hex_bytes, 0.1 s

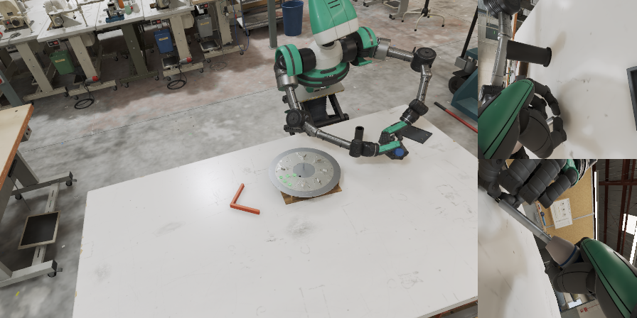R 595 1020 1055, 67 58 -46, 74 -55 38, 0, tips 35 64 103, 20 37 69, 6 36 69, -9 32 64, -21 30 62. L 575 1064 1188, -11 85 -51, 98 0 -20, 0, tips 17 -36 106, 20 -53 106, 7 -45 64, -10 -42 57, -22 -42 51. Base. Camera 1064, -8 66 75, 99 13 0

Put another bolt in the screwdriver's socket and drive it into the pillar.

800800800800800800FFF800800800800800800800800800800800800800800800800800800800800800F6B8008008007F47EF80A7F38018098018118397FF811810800800800
